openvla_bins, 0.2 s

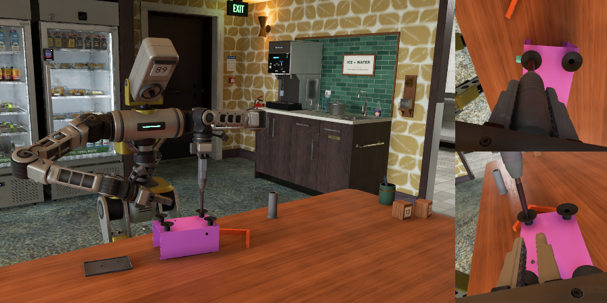R -210 174 1486, 83 28 48, 46 15 -88, 14. L -91 82 1539, -3 98 19, 21 19 -96, 32. Base. Camera 1411, 2 -98 -20

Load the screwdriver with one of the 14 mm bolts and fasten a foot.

128 128 128 128 128 128 32 128 129 128 128 128 128 51 128 128 128
